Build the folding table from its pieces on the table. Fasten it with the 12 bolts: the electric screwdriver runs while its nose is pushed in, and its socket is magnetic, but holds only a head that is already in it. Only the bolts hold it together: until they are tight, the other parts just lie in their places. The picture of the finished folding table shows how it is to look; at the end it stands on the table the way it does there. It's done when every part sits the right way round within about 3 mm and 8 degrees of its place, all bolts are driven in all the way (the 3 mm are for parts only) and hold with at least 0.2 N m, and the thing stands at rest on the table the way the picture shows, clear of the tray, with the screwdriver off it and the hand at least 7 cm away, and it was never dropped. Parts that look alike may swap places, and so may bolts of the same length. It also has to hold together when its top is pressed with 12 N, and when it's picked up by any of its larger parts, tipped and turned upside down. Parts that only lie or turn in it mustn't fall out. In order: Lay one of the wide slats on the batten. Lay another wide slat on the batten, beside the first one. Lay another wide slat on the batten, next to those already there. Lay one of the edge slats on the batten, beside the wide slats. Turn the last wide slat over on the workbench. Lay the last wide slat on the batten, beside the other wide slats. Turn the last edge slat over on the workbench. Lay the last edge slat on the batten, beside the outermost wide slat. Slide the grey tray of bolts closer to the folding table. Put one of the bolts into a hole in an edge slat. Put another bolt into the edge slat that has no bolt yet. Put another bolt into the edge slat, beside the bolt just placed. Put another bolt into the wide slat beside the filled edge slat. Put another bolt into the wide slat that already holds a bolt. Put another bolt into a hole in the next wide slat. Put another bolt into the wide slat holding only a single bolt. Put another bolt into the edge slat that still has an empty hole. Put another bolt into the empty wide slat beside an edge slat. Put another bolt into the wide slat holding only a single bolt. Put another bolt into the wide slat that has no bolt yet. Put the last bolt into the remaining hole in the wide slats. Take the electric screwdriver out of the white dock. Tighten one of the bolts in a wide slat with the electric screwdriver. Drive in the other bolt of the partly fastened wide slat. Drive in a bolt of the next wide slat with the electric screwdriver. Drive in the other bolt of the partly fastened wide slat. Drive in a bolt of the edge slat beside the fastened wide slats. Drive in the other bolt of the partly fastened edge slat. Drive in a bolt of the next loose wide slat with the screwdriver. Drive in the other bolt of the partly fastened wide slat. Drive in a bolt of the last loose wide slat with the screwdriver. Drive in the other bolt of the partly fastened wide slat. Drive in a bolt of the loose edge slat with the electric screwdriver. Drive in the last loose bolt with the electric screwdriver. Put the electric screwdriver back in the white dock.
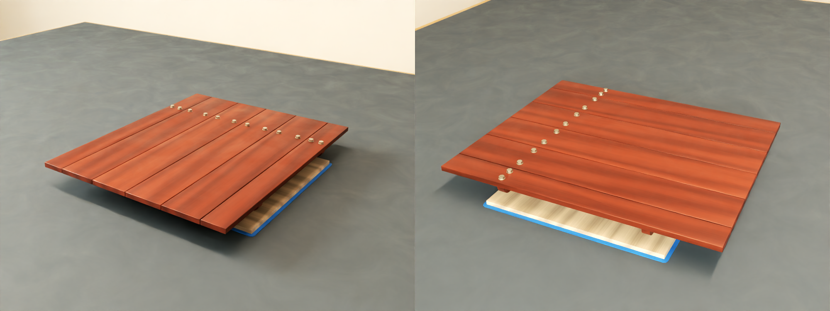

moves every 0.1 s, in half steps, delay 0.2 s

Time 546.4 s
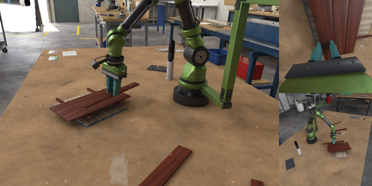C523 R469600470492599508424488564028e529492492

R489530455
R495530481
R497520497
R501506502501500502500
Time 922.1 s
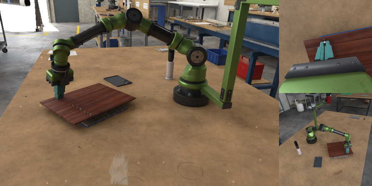C523 R412608477479596519568500574006e489529503

hold
R500504500499500498515
R500504500499500498504
hold
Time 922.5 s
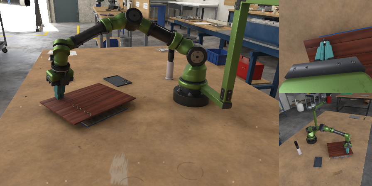C523 R412608477479596519568500574006e489529503

hold
R502498499
R502492499
R502486499
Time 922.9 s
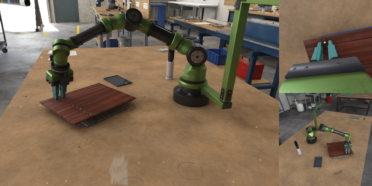C523 R412608477479596519568500574014e489530503

R506484495
R509484492
R508488491
R506492492
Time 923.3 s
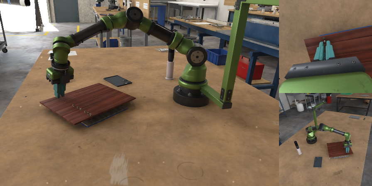C523 R413606477479596519568500574010e489528503

hold
hold
hold
hold
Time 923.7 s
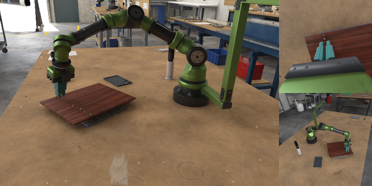C523 R414604475479596519568500574010e490526502

hold
hold
hold
hold
hold
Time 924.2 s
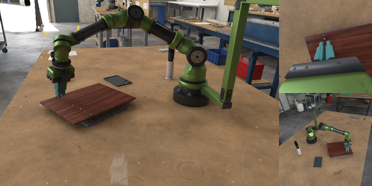C523 R414604475479596519568500574010e490526502

hold
hold
hold
hold
hold
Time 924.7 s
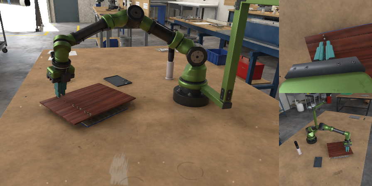C523 R414604475479596519568500574010e490526502

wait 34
R509498511500506500500
R520494528499516498500
R535494549497530497500
R547500567496542495500
R556502578493548495503
R559500578493550495500e530468553
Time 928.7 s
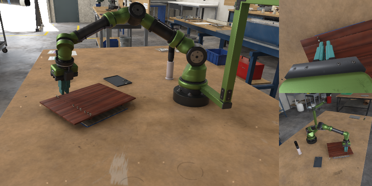C523 R418603481483596520576500565010e493523506

R561498577493554495500
R562496576493556498495
R565496576493556498500
R568500576490558498500
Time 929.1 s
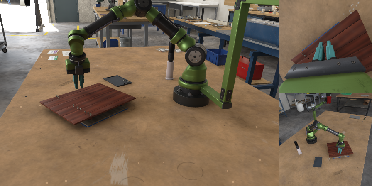C523 R431603498493598520595500532013e499516517

R569502575492560499500
R572502572492564499500e553472539
R574504568490566500500
R575510563491566502500e554466510
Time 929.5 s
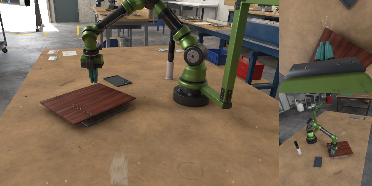C523 R445603514501599515599501489006e510508525

R575516557493568504494e547462485
R575522557492570506500e541466477
R574528556492568506500e533474478
R570532551495566507500e523482481
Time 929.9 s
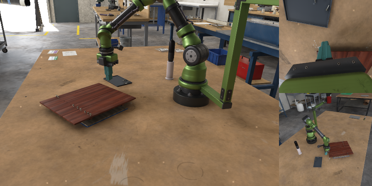C523 R462605528505600506581500442000e521501528

R556532540497552505500e511490488
R536528525498532504500
R519520513498516501500
R508510504
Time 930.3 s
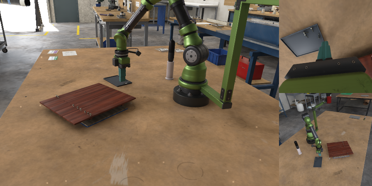C523 R476611539501600501546500411000e527497524

hold
hold
hold
hold
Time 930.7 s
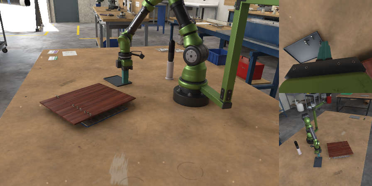C523 R479614540500600500539500408000e527497525

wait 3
R500506503
R499516506
R498514510
R496504511
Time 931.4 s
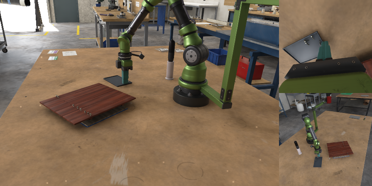C523 R479615541500600500539500408000e526497525

R496500511
R496500511
R496500511e493502495
R496500514
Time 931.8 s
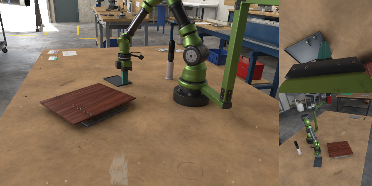C523 R478616543500600500539500408000e525499527

R498496510
R498490504
R492486499504500489500
R483484496509500477500
